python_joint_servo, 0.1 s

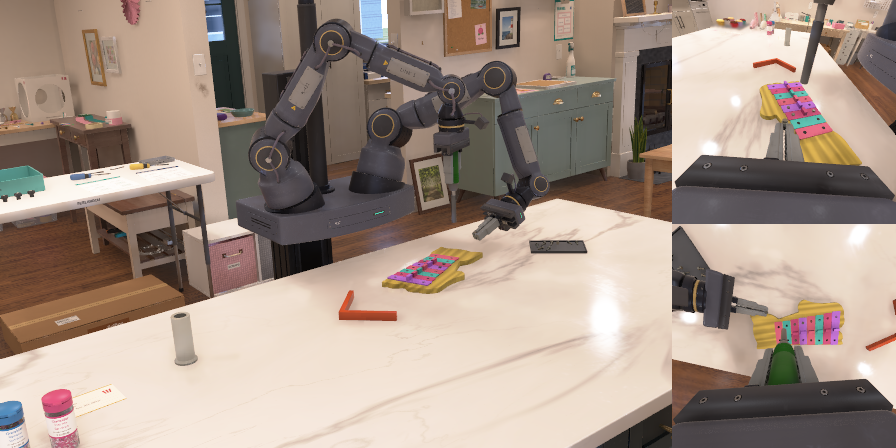R joints -53 50 -11 80 -6 64 28, 402 135 1006, -1 0 -100, 35 -94 0, 29. L joints 29 56 -6 93 44 69 26, 427 200 843, -1 -91 -41, -100 1 2, 3. Torso joints 540. Base. Camera 1759 -1111 1434, -80 52 -28, 56 83 -7
right.servo_j([-0.933, 0.880, -0.189, 1.401, -0.106, 1.123, 0.490])
right.gripper.move(0.029)
left.servo_j([0.512, 0.975, -0.096, 1.629, 0.766, 1.211, 0.455])
left.gripper.move(0.003)
torso.move(0.540)
base.move(0.000, 0.000, 0.000)

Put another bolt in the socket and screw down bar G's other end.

right.servo_j([-0.933, 0.882, -0.187, 1.407, -0.103, 1.109, 0.492])
right.gripper.move(0.000)
left.servo_j([0.545, 1.130, -0.017, 1.526, 0.733, 1.430, 0.423])
left.gripper.move(0.000)
